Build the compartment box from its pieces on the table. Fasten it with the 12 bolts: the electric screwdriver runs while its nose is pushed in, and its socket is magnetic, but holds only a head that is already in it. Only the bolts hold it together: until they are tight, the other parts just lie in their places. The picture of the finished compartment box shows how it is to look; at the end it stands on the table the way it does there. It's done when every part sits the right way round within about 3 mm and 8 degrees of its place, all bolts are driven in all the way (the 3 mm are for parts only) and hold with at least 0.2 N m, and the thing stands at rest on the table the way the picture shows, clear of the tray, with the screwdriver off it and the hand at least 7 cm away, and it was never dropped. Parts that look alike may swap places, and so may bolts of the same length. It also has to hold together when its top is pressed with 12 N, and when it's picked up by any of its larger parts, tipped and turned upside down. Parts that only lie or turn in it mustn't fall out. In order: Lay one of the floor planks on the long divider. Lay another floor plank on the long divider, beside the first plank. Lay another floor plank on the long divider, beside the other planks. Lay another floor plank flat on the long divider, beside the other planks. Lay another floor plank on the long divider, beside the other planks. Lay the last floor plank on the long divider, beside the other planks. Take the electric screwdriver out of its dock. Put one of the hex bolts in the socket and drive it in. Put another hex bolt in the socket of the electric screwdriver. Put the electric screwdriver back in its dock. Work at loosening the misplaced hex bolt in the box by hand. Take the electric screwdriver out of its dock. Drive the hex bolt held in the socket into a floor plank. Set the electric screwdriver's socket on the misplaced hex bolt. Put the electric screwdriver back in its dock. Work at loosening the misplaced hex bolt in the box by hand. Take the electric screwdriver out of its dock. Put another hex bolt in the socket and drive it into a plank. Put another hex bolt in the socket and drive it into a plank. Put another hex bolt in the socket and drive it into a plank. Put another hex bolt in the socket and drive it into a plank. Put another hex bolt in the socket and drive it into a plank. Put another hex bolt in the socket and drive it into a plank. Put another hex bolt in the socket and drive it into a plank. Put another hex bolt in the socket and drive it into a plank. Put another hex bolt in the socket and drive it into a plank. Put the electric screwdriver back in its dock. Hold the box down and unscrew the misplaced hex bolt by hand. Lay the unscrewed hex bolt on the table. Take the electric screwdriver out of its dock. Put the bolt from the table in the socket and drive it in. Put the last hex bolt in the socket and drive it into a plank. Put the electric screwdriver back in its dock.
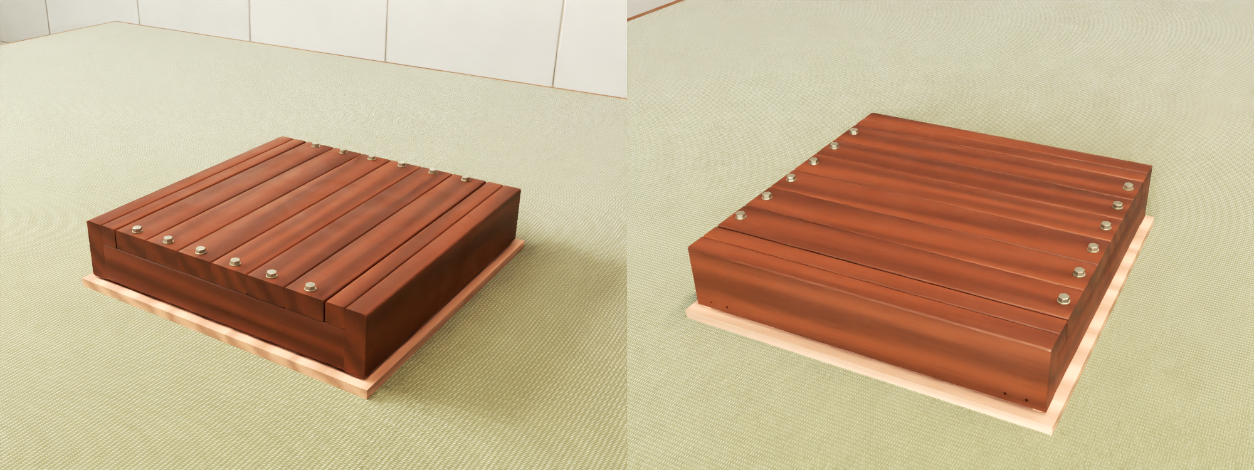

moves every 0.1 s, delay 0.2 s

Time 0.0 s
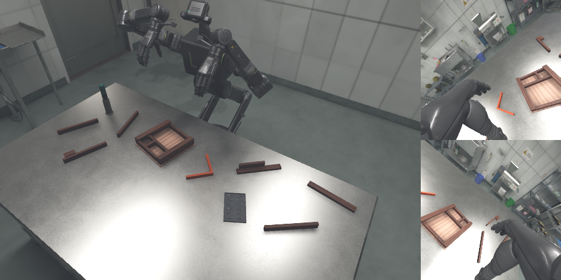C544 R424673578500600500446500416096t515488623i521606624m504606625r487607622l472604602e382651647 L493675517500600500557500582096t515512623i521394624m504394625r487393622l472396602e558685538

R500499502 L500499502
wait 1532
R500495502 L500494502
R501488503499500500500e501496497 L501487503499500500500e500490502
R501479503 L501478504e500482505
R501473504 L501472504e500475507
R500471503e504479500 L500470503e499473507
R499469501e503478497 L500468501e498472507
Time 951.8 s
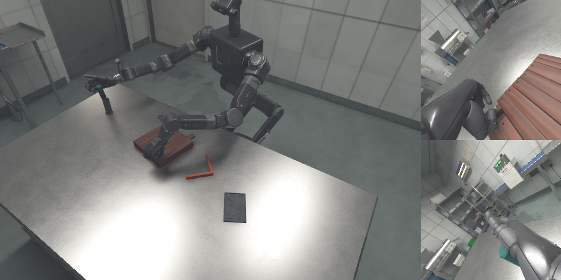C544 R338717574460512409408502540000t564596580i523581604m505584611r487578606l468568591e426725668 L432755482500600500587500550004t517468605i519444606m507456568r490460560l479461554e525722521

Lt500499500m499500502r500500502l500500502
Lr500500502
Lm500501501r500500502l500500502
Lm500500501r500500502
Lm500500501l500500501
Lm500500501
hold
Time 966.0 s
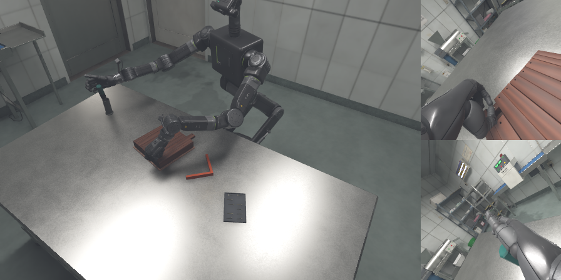C544 R338717574460512409408502540000t564596580i523581604m505584611r487578606l468568591e426725668 L432758482501600499587500549000t518462606i519446608m507456567r490459559l479460554e526723522

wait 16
Lm500500501r500500501l500500501
Lm500500502
Lr500500501
Lr500500501l500500501
hold
hold
hold
hold
hold
hold
hold
hold
L501499500500498500500
L501499500500494501500
L501499500500492501500
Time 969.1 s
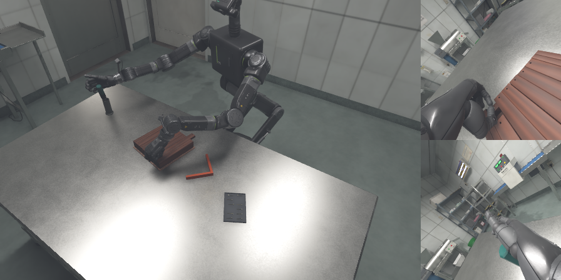C544 R338717574460512409408502540000t564596580i523581604m505584611r487578606l468568591e426725668 L432758482501600499587500549000t517462606i519446608m507456568r490459561l478460555e525723522

L501498500500491500500
L501499500500490500500
L501499500500490500500
L501499501500492500500
hold
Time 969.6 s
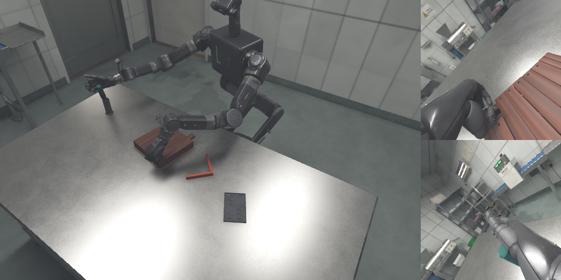C544 R338717574460512409408502540000t564596580i523581604m505584611r487578606l468568591e426725668 L432758482500600500580500560000t517462606i519446608m507456568r490459561l478460555e525724523

hold
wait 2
L501499500500499500500
L501499500500496500500
L501499500500493500500
L501499500500491500500
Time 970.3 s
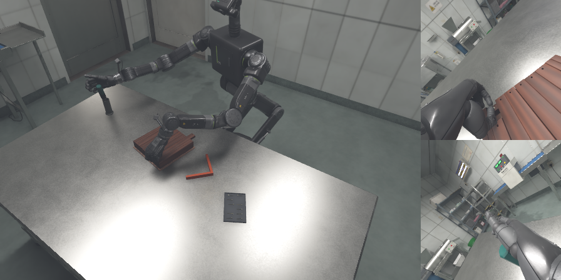C544 R338717574461512409408502540000t564596580i523581604m505584611r487578606l468568591e426725668 L432758482500600500575500566000t517462606i519446608m507456568r490459561l478460555e524725524

L501499501500490500500
L501499501499490500500
L501498501499491500500
L501498500500494500500
Lt502497499i501504497
